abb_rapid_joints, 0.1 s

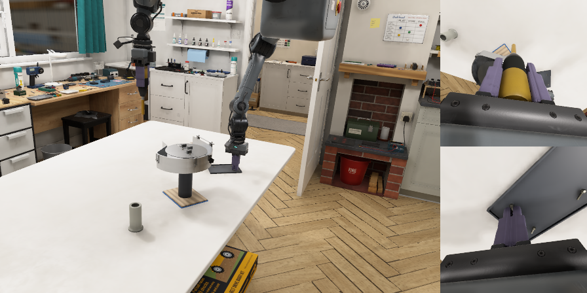R joints 47 36 -127 71 -21 -15 -147, 284 -320 15, 0 0 -100, 100 7 0, 2. L joints 96 5 -113 70 -70 13 -9, 547 26 419, 0 0 -100, 25 -97 0, 36. Torso joints 688. Base. Camera -238 1133 652, 36 -87 -33, -91 -40 6
T_ROB_R: MoveAbsJ [47.4,36.5,-127.0,70.7,-20.8,-15.1,-147.4], vmax, fine, tool0;
T_ROB_R: g_MoveTo 2.2;
T_ROB_L: MoveAbsJ [95.5,4.5,-113.3,70.3,-70.5,13.1,-8.7], vmax, fine, tool0;
T_ROB_L: g_MoveTo 36.2;
Set_torso [688.0];
Set_base [0.0,0.0,0.0];

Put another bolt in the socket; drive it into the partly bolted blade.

T_ROB_R: MoveAbsJ [47.4,36.5,-127.0,70.8,-20.8,-15.1,-147.4], vmax, fine, tool0;
T_ROB_R: g_MoveTo 0.0;
T_ROB_L: MoveAbsJ [95.7,4.6,-113.2,70.3,-70.6,13.2,-8.7], vmax, fine, tool0;
T_ROB_L: g_MoveTo 27.4;
